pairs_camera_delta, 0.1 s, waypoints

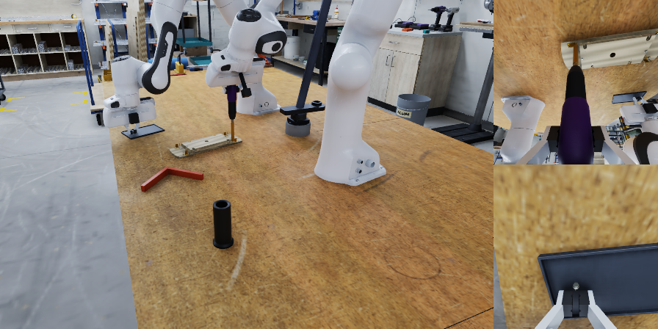R -456 -135 1410, 0 90 44, 83 -25 50, 7. L -52 -263 1234, -21 60 77, -89 20 -40, 34. Camera 509, 0 -90 -44

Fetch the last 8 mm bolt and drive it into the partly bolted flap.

R: position x=+0 y=+0 z=+1 grip=+1 | L: position x=+1 y=+0 z=+1 rotation rx=-0.2 ry=-0.1 rz=-0.1 grip=-34
